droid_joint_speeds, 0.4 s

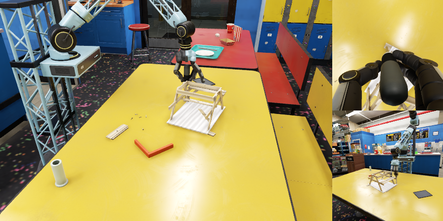R joints -36 47 -43 101 43 47 -34, 744 71 154, 4 0 -100, 99 13 4, 23, tips 0 -21 175, 30 19 177, 0 25 178, -30 95 176. Torso joints 509. Base. Camera 826 -1326 729, -12 86 -49, 99 14 -1

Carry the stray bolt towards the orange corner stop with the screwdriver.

[0.24, -0.09, 0.32, -0.06, -0.24, -0.06, -1.08, 0.95, 0.000, 0.000, 0.000, 0.000, 0.000, 0.000, 0.000, 0.000, 0.000, 0.000, 0.000, 0.000, 0.000, 0.000, 0.000, 0.000]
